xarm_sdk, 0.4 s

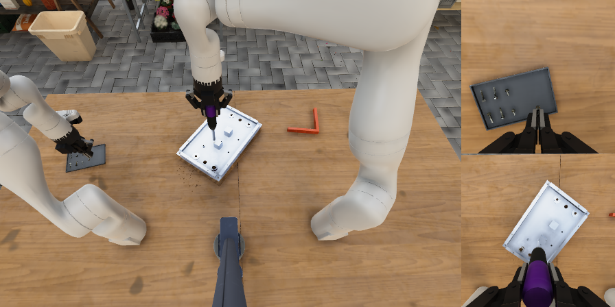R 367 49 263, 1 1 -100, 0 -100 -1, 31. L 341 533 63, -1 -6 -100, 1 -100 6, 2. Camera -94 -2 808, 49 -1 -87, -2 -100 0
right.set_servo_cartesian([366.9, 48.6, 263.4, -179.4, -0.3, 0.0])
right.set_gripper_position(308)
left.set_servo_cartesian([340.9, 533.2, 63.4, 176.3, 0.5, 0.4])
left.set_gripper_position(16)

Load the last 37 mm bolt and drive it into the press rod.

right.set_servo_cartesian([418.8, 45.7, 315.3, -179.5, -0.2, 0.0])
right.set_gripper_position(5)
left.set_servo_cartesian([363.5, 446.7, 83.4, 159.4, -5.2, -18.1])
left.set_gripper_position(0)
